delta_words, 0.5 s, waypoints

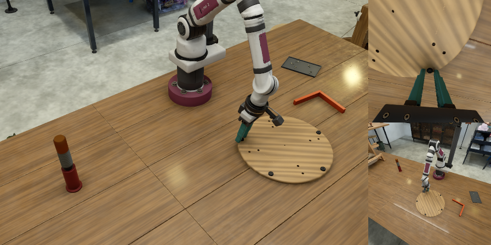R 195 842 872, -15 98 14, -68 0 -73, 23. Camera 867, 0 67 75, 100 -1 0

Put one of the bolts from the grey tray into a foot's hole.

R right 8 up 12 away 12 ccw 2 tipright 1
